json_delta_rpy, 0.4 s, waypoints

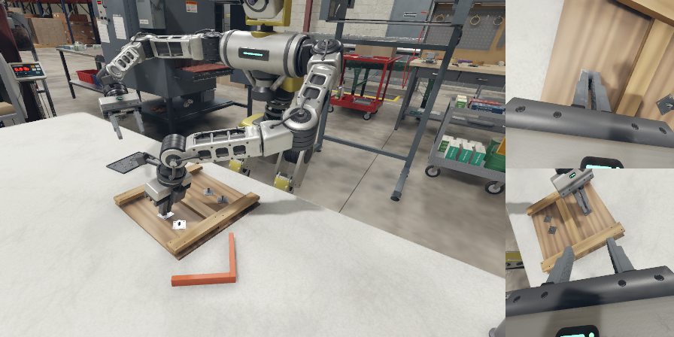R 452 -203 178, 24 72 -65, 93 -36 -5, 53. L 516 7 27, 0 -34 -94, -100 -1 0, 7. Base. Camera 857 522 481, -73 -49 -48, -58 82 4

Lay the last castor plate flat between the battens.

{"right": {"position": {"x": 0.3, "y": 0.2, "z": -0.2}}, "left": {"position": {"x": -0.1, "y": 0.0, "z": -2.0}, "rotation": {"roll": 0.0, "pitch": 0.0, "yaw": -0.5}, "grip": 0.20}, "base": {"forward": -0.2, "left": 0.0, "turn_left": 0.0}}
